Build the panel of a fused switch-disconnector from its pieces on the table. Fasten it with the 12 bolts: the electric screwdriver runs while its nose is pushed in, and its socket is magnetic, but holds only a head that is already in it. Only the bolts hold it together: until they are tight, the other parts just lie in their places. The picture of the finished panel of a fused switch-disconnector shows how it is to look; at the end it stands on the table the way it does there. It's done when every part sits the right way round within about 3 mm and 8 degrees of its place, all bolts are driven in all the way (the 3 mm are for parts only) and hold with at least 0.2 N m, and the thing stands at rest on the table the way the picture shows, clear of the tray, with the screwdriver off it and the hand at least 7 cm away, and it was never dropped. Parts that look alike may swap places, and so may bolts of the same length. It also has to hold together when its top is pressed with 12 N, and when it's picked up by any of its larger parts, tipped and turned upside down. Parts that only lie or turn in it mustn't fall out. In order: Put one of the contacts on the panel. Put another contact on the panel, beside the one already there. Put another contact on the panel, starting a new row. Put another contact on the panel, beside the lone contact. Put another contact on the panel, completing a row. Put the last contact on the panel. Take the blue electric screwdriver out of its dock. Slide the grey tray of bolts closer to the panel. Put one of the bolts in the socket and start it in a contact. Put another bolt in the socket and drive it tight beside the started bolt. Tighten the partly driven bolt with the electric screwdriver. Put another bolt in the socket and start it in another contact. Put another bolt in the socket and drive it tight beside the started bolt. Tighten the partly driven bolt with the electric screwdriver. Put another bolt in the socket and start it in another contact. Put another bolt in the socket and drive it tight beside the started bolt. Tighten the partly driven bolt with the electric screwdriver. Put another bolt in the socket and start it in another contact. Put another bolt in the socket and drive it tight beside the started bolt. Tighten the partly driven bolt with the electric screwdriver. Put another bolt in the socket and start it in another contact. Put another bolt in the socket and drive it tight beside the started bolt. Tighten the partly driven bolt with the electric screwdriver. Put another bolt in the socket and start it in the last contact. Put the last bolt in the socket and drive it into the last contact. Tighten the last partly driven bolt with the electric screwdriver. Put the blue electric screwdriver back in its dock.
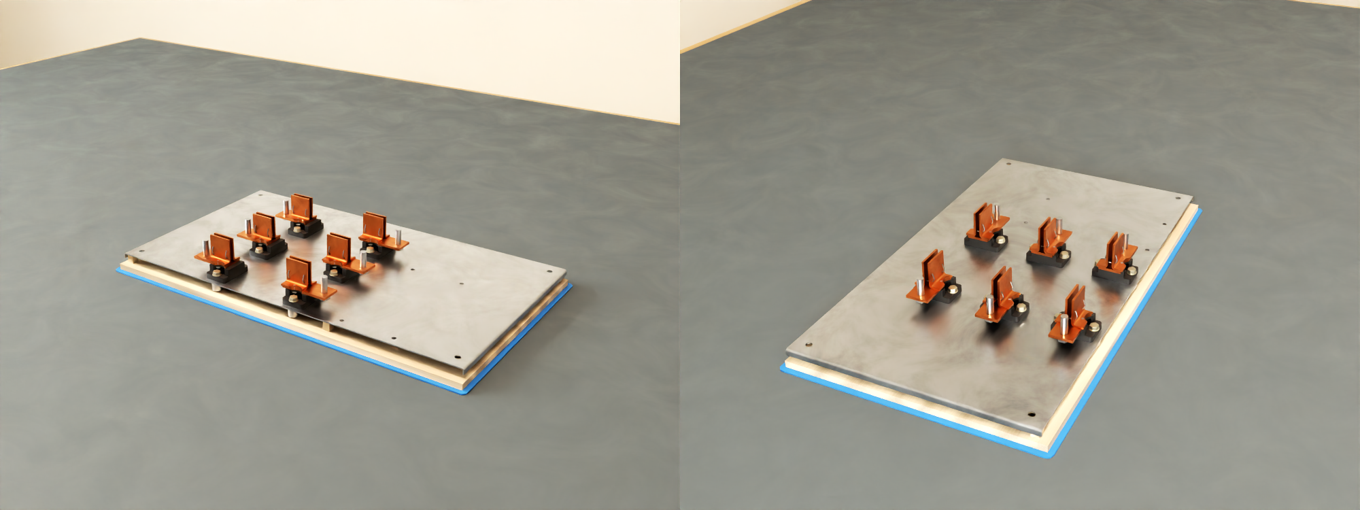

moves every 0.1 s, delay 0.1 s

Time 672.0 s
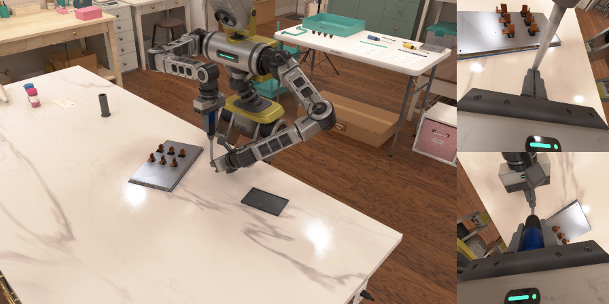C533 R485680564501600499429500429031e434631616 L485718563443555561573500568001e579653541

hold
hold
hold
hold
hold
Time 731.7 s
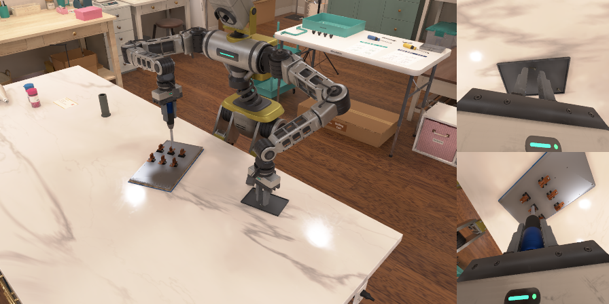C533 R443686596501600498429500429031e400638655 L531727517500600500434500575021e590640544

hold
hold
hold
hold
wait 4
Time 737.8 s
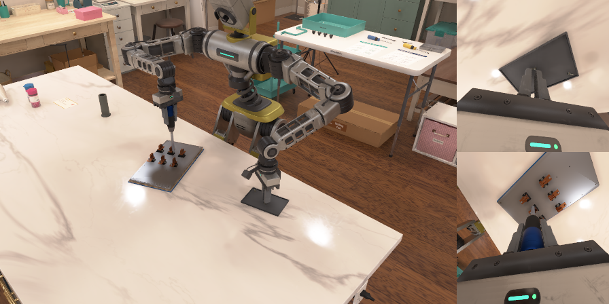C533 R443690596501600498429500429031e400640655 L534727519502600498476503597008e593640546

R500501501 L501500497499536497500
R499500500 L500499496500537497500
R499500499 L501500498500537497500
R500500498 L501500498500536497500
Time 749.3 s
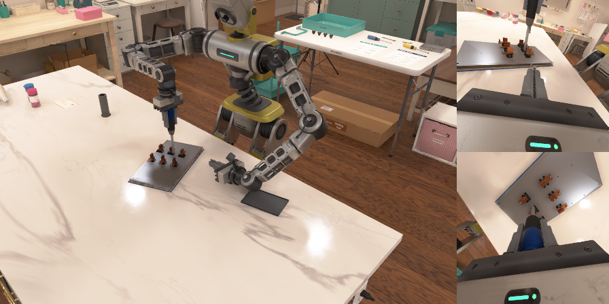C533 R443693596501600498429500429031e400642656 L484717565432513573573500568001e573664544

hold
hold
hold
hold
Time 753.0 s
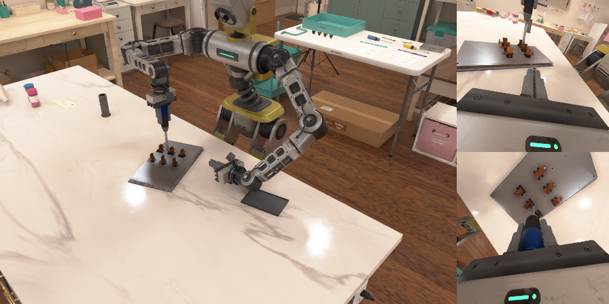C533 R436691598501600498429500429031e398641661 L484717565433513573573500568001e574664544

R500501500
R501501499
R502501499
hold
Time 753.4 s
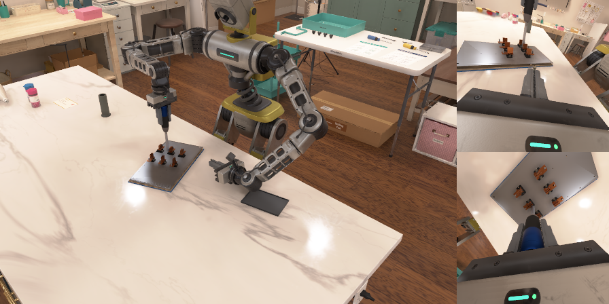C533 R437691598501600498429500430031e398641661 L484717565433513573573500568001e574664544

R502502500
R501503500
R500504500
R500505500
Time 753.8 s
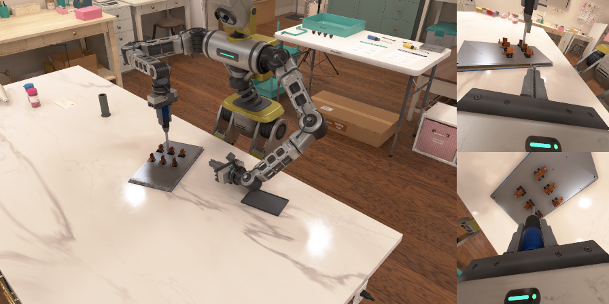C533 R437691598501600498429499430031e398641660 L484717565433513573573500568001e574664544

R500505500
hold
R500503500
hold
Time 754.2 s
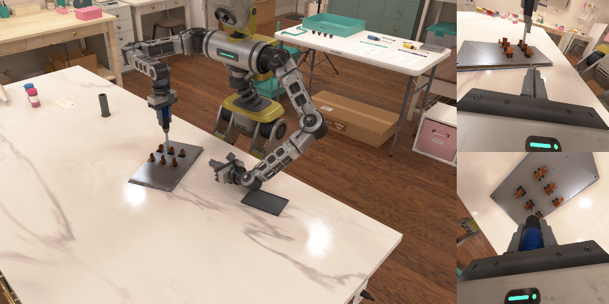C533 R437692598501600498429500429031e398642660 L484717565432513573573500568001e574664544

hold
R500502500
R500501500
R500500500
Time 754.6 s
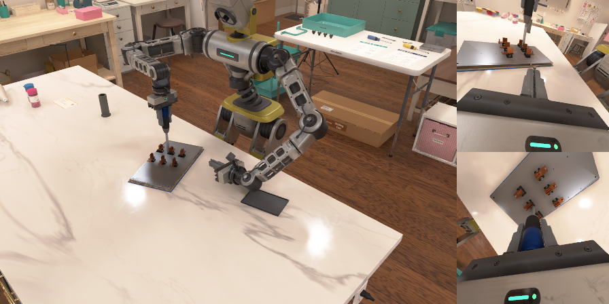C533 R437692598501600498429500429031e398642660 L484717565433513573573500568001e574664544

R500500500
hold
hold
hold
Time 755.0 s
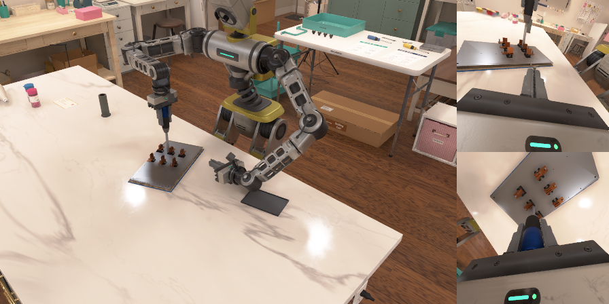C533 R437692598501600498429500430031e398641660 L484717565433513573573500568001e574664544

hold
hold
hold
hold
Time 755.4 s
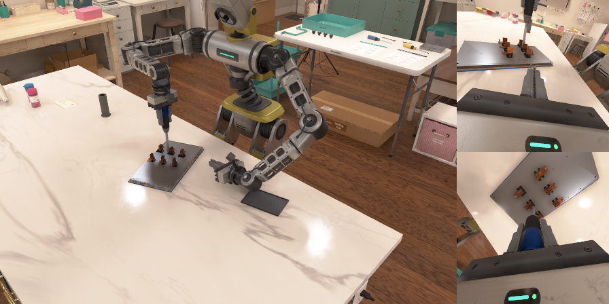C533 R437692598501600498429500429031e398641660 L484717565433513573573500568001e574664544

hold
hold
hold
R500503500
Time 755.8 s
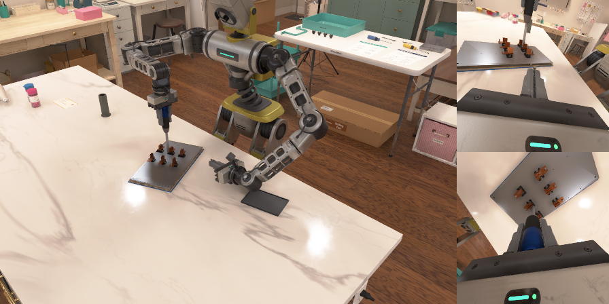C533 R437692598501600498429500429031e398641660 L484717565432513573573500568001e574664544

R500505500
R500506500
R500506500
hold
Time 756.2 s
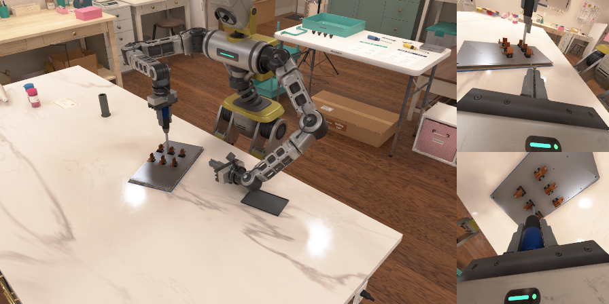C533 R437693598501600498429500429031e398642660 L484717565432513573573500568001e574664544

hold
hold
hold
hold
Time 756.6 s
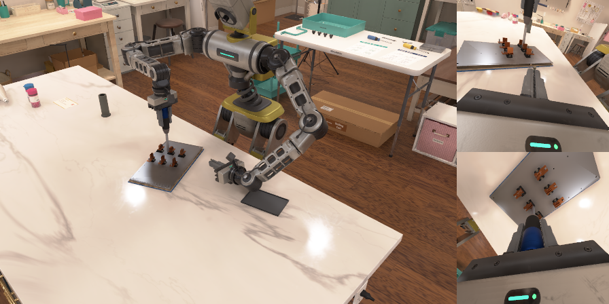C533 R437693598501600498429500429031e398642660 L484717565432513573573500568001e574664544

hold
hold
hold
hold
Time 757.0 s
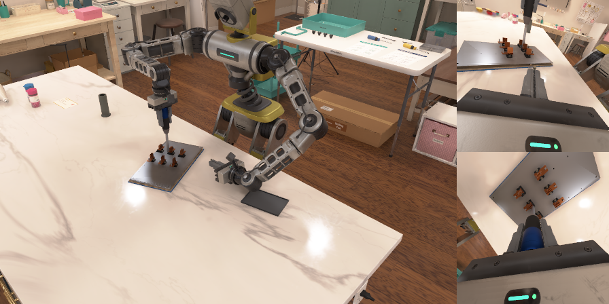C533 R437693598501600498429500429031e398642660 L484717565433513573573500568001e574664544

hold
hold
R500504500
hold
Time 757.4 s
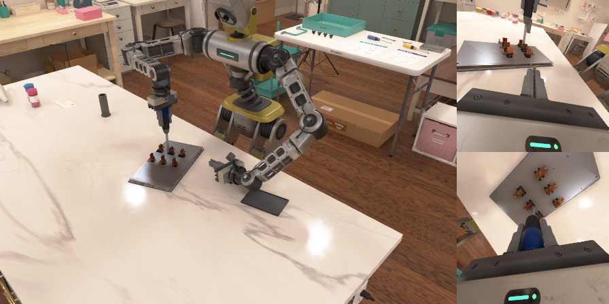C533 R437693598501600498429500429031e398642660 L484717565433513573573500568001e574664544

hold
hold
hold
R500504500
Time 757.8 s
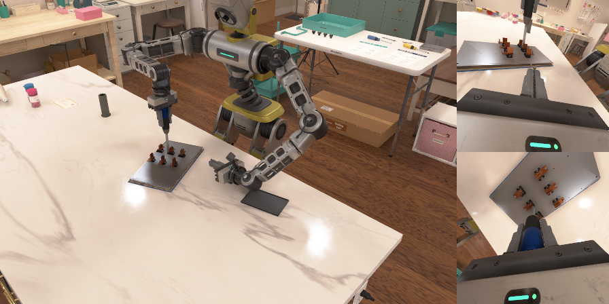C533 R437693598501600498429500429031e398642660 L484717565432513573573500568001e574664544

hold
R500504500
hold
hold
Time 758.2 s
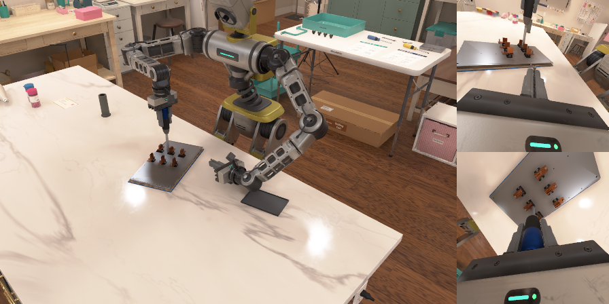C533 R437693598501600498429500429031e398642660 L484717565432513573573500568001e574664544

hold
hold
R500502500
R500501500
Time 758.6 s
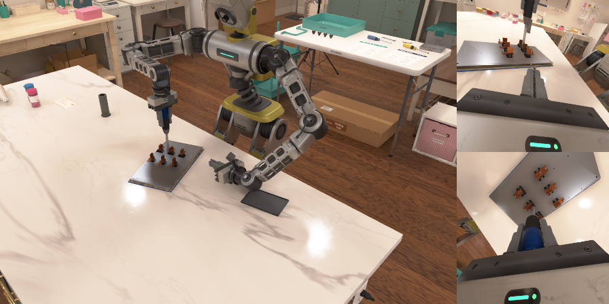C533 R437693598501600498429500429031e398642660 L484717565432513573573500568001e574664544

R500500500
R500499500
R499499500
hold
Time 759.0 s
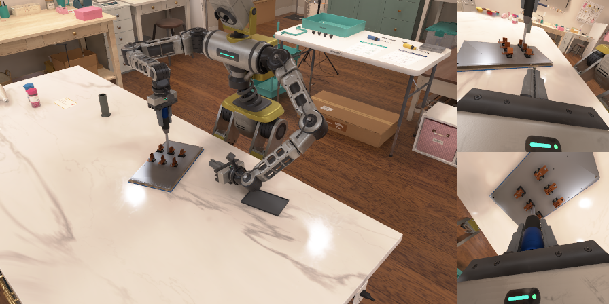C533 R437693598501600498429500429031e398642660 L484717565433513573573500568001e574664544

hold
R500500500
hold
hold
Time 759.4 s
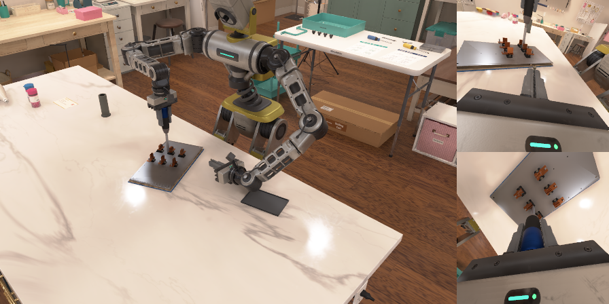C533 R437693598502600498429500429031e398642661 L484717565433513573573500568001e574664544

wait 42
R500499500
R500495500
R500488500
R501477499500499500500
R505472495500494500500
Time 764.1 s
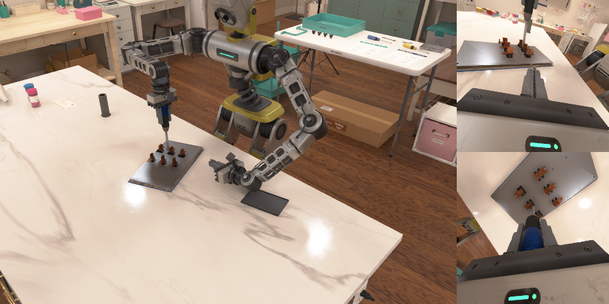C533 R437689598502600498429500429031e398641660 L484717565433513573573500568001e574664544

R514469487500483500500
R523468480500473501500
R530472476500467501500
R532478475500464500500
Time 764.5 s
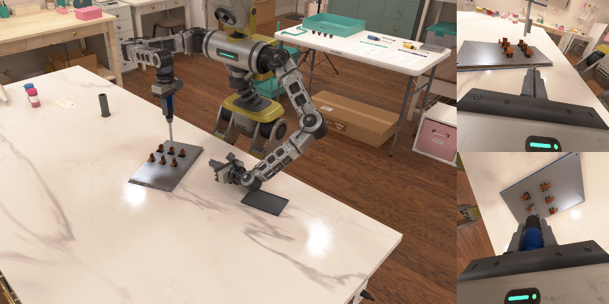C533 R444676592501600499453499412031e401635652 L484717565433513573573500568001e574664544

R532484475500463500500
R532488475500463500500e523488467
R533492474500463500500e525482469 Le498499499
R533494473500463500500
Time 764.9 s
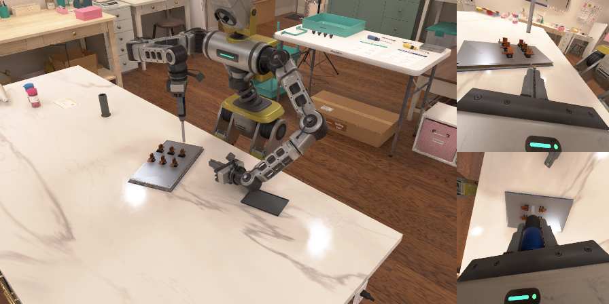C533 R458670581501600500506500400031e410630637 L484717565432513573573500568001e574664543

R532497474499463500500
R532502475500463500500
R532505474500463499500
R531508475500465499500
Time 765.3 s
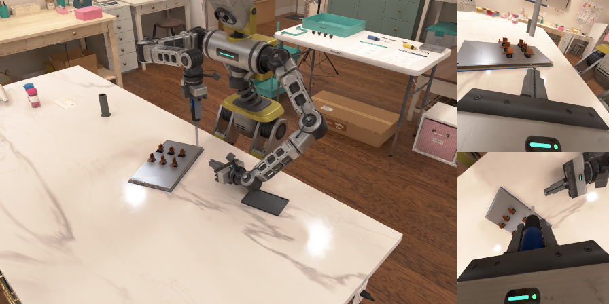C533 R473670570501600502557501418031e423626624 L484717565433513573573500568001e573664543

R525512479500471500500
R519513485499478500500
R510513492499488499500
R502510498
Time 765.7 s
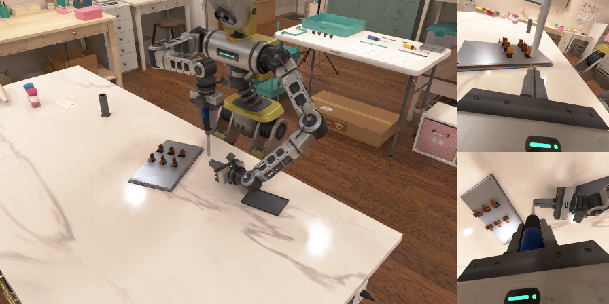C533 R483675563501600502584500446031e435628616 L484717565433513573573500568001e573664543

R499505500500500500500
hold
hold
hold
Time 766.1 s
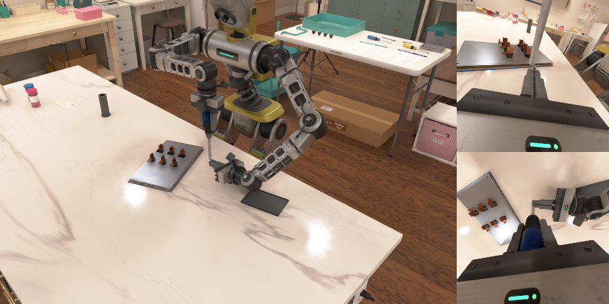C533 R483677562501600502585500447031e435630616 L484717565432513573573500568001e573664543

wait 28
R501499502 L500500500502500502500
R501499504 L499499501504500504500
R501500505 L499499502505500505500
R501501504 L499500501505500505500
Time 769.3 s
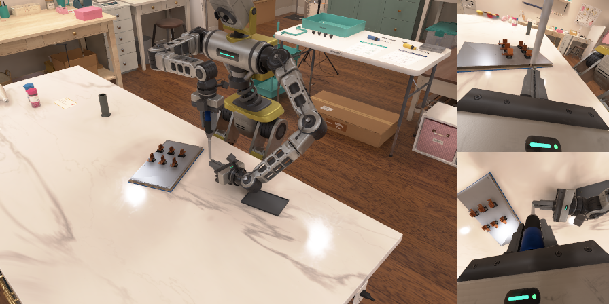C533 R483677563501600502585500447031e435630616 L484717565432509573573500568001e573665544

R501502503
R501502502
R500502501 L500500500500500500500
R500502500
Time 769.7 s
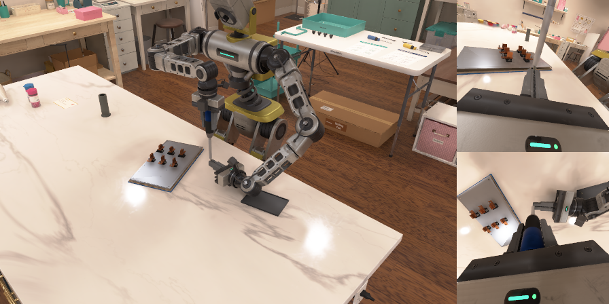C533 R484678564501600502585500447031e434630616 L483717565432503573573500568001e571668545

R501502499
R502501499
R502501498
R502501498
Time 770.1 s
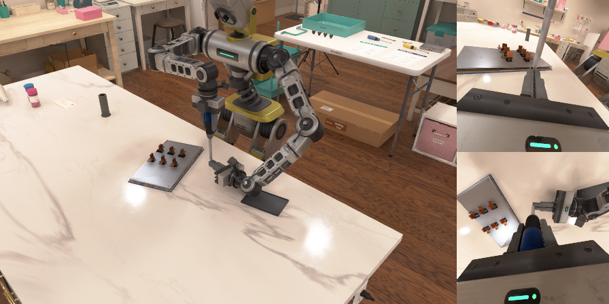C533 R484679564501600502585500447031e435631616 L484717565432503573573500568001e571668545

L500499500498500498500
R500500500500503500500 L500499499495500496500
R500499500499520499500 L501498499493500494500
R500500500499541499500 L501498499494500494500
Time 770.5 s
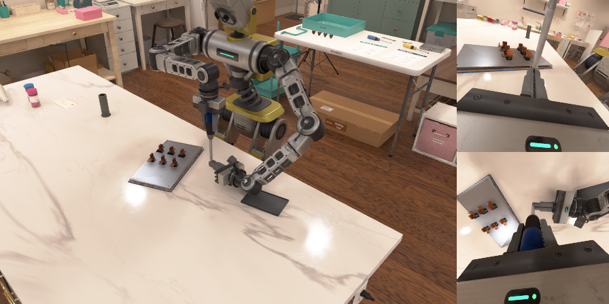C533 R484679564500600502584501446031e435631616 L484717565432508573573500568001e572666544

R500500501500552500500 L501499500496500497500
R501500501500553500500 L500499500499500499500
R501500501500554500500 L500499500
R501500501500554500500
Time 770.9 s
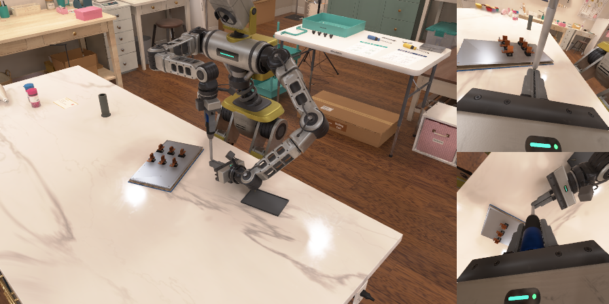C533 R484679564502600501531500405031e434630616 L484717565433517572573500568001e574663543

R500500501500554499500
R500500500500554499500
R501500500500554500500
R501501501500551500500
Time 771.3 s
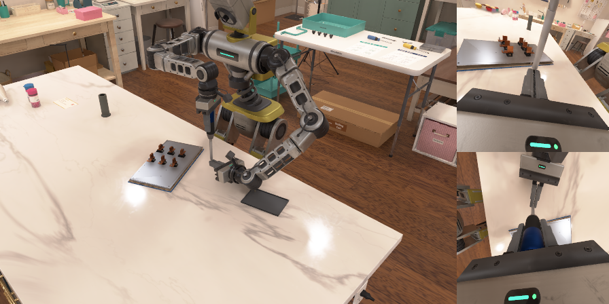C533 R484679564502600499453500412031e433630617 L484717564433517572573500568001e574662543

R501500501499530499500
R500500501500505499500
R500500500500491500500
R500501500500488500500
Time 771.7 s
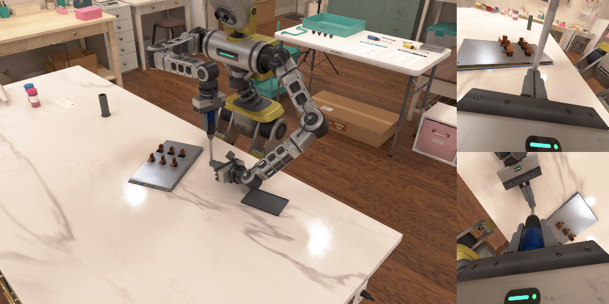C533 R484679565501600498420500440031e433629617 L484717564433517572573500568001e574663543

R500501500500491499500
R499501500500494499500
hold
R500501500500499500500
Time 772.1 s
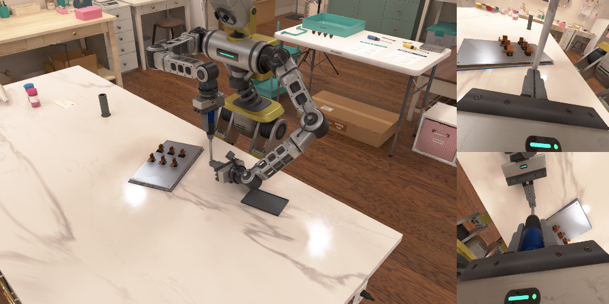C533 R484680564502600498429500430031e433630617 L484717564433517572573500568001e574663543

hold
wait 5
L500499500500500501515
L500499500500500501509
hold
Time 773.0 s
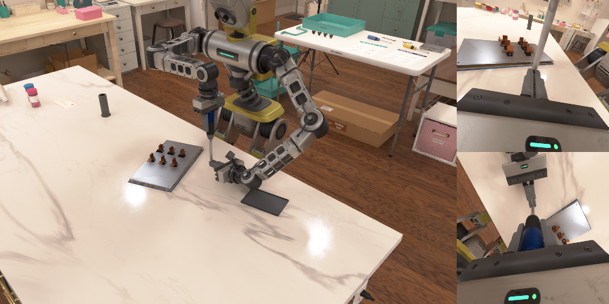C533 R484680564501600498429500429031e433630617 L484717565433517572573500568003e574663543

hold
hold
hold
hold
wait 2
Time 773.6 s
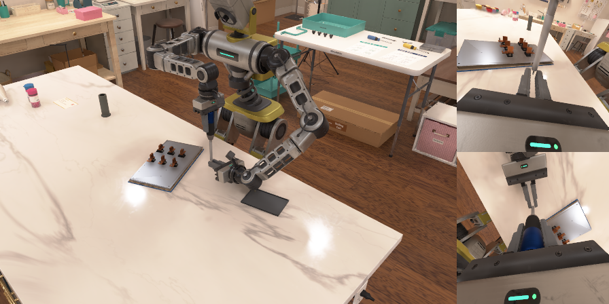C533 R484680564502600498429500429031e433630617 L484717564433516572573500568010e574663543

hold
hold
hold
hold
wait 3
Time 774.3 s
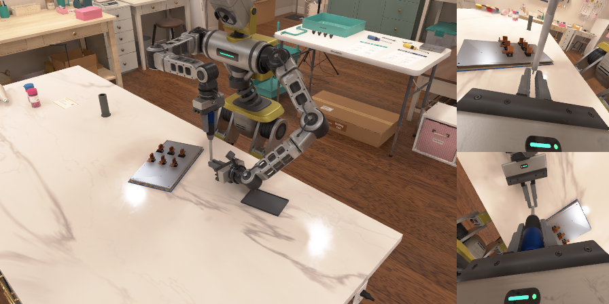C533 R484680564502600498429500429031e433630617 L484717564433516572573500568010e574663543

hold
hold
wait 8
R500498500 L501500499
R500493500 L505499495500500499500
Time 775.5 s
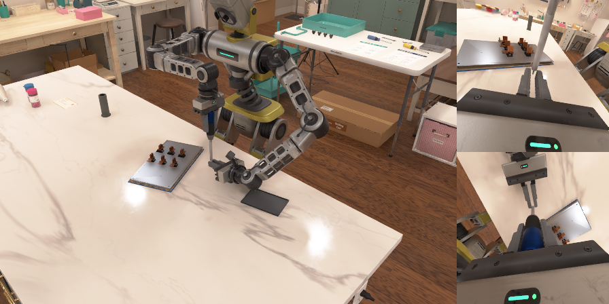C533 R484680564502600498429500429031e433630617 L484717564433516572573500568010e574663543

R498488502 L510498490501499496500
R489489509 L514499487504495487500
R478493518 L517502486506491476500
R471498526 L517504487507488468500
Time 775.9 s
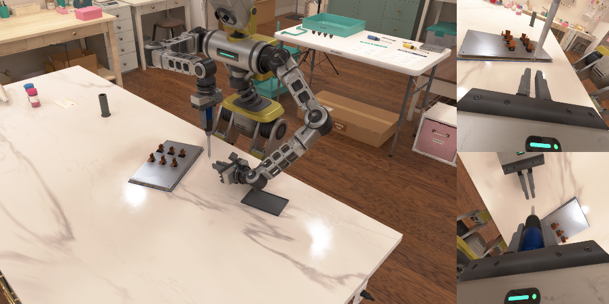C533 R481676567502600498429500429031e431628618 L489717560432523570569488571010e577660543

R468501530 L516504489508486465500
R465504531 L516504490509484464500
R464505532 L517504490508483464500
R463505532 L518505490508481465500
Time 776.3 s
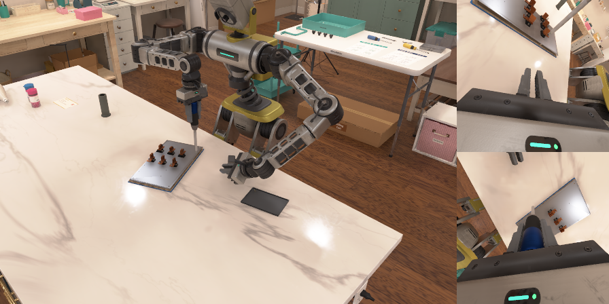C533 R466677579502600498429500429031e416629629 L496719555437549560536450579010e584649543

R464506531 L518505490507478467500
R468510528 L518505489505476468500e507481501
R474513523 L517504489504474469500
R484515513 L518504489503472470500
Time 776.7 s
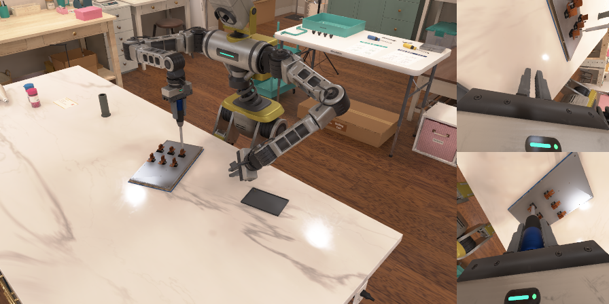C533 R452681592502600498429500429031e404632645 L504721551449572547482438576010e588641543

R495514504 L520504490502471472500
R500507500 L519503489501470474500
L518503489499468475500
L517503488497466477500
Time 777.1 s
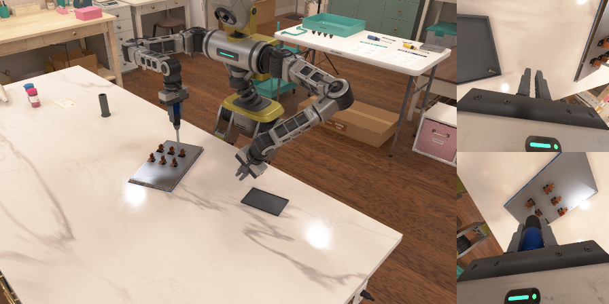C533 R449686594502600498429500429031e402635650 L512722547464589530430454555010e591636545

L518503488496465478500
L519502488494465480500
L519501488493466482500
L518502489493468483500
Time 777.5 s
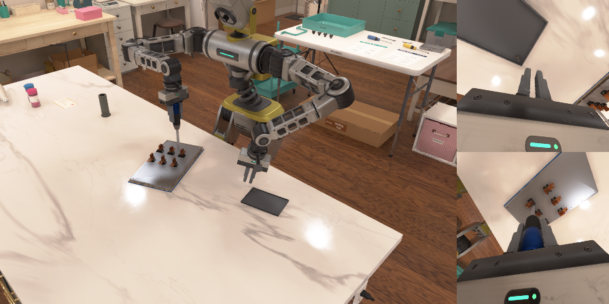C533 R449686594502600498429500429031e402635650 L520723542484598510402483513010e592635545

L514503491494473486500
L509507495496483491500
L505509498498492496500
L502507499
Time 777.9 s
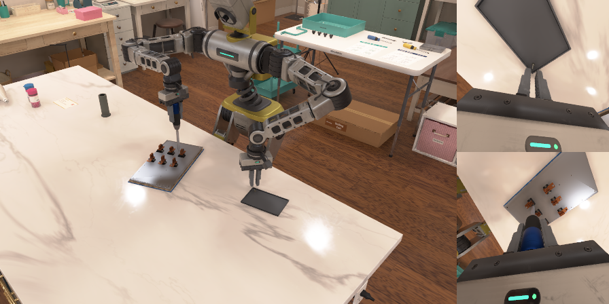C533 R449686594501600498429500429031e402634650 L525725539500600500402499481010e589635543

hold
hold
hold
hold
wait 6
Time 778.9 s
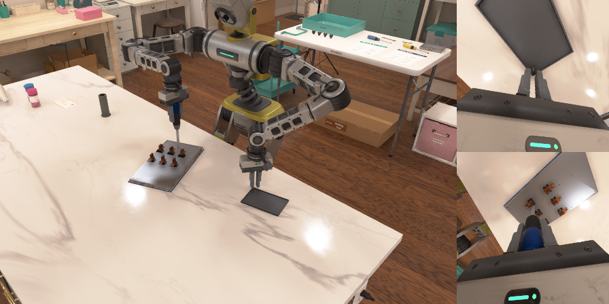C533 R449686594502600498429500429031e402634650 L525726538500600500402500480010e588636543

hold
hold
hold
hold
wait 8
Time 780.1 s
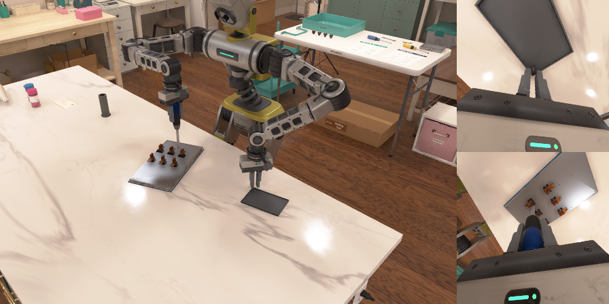C533 R449686594502600498429500429031e402634650 L525726538500600500402500480010e588636543

hold
hold
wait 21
R500500500
R500501499 L501504497500499500500
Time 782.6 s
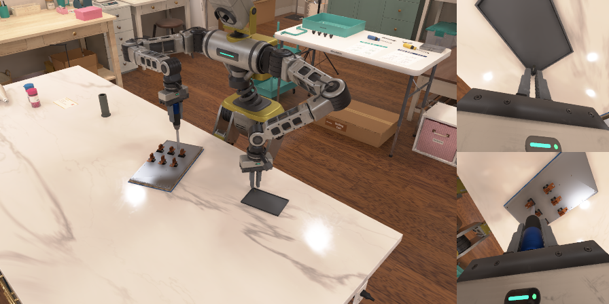C533 R449686594502600498429500429031e402634650 L525726538500600500402500480010e588636543

R499503499 L501507495
R500504499 L501507495
R500504499 L499505497500499500500
R501503499 L499503498
